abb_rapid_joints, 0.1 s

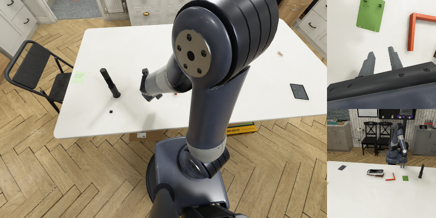R joints -34 23 118 -47 27 38, 412 148 94, 45 -9 -89, 50 -80 33, 33. Torso joints 430. Base. Camera 4 148 676, 47 -5 -88, -10 -100 0
MoveAbsJ [-33.5,23.0,117.9,-46.6,26.9,38.3], vmax, fine, tool0;
g_MoveTo 33.1;
Set_torso [430.0];
Set_base [0.0,0.0,0.0];

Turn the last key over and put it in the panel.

MoveAbsJ [-42.2,26.1,115.9,-54.2,29.9,30.5], vmax, fine, tool0;
